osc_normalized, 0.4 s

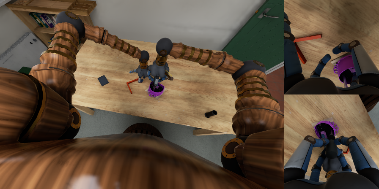R 519 -17 228, -1 1 -100, -1 100 1, 30, tips 0 -25 177, 24 0 177, 0 24 178, -25 0 178. L 623 99 56, 0 0 -100, 94 -33 -1, 16, tips 0 18 163, 146 0 158, 0 -18 163, -146 0 158. Base. Camera 99 12 833, 42 8 -90, 18 -98 0

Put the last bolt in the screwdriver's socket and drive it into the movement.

[0.002, 0.000, -0.018, 0.000, 0.000, 0.000, 0.84, 0.000, 0.001, 0.006, 0.000, 0.000, 0.000, 0.000, 0.000, 0.000, 0.000, 0.000, 0.000, 0.000, 0.000, 0.000, 0.000, 0.000, 0.000, 0.84, 0.000, 0.000, 0.000, 0.000, 0.000, 0.000, 0.000, 0.000, 0.000, 0.000, 0.000, 0.000, 0.000, 0.000, 0.000]
